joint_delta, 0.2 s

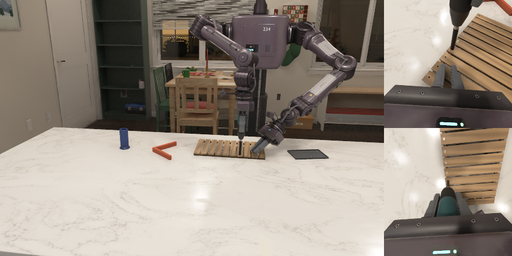R joints 96 11 -121 73 -63 14 64, 547 -69 896, 0 0 -100, -100 0 0, 33. L joints 55 35 -101 84 -6 -3 -119, 520 -6 789, 39 -67 -63, -87 -50 0, 12. Torso joints 776. Base. Camera 1772 -85 1273, -94 -15 -30, -16 99 0

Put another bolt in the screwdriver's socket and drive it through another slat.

R504498494503503504504467 L496495498489501502499501 T503 B500500500
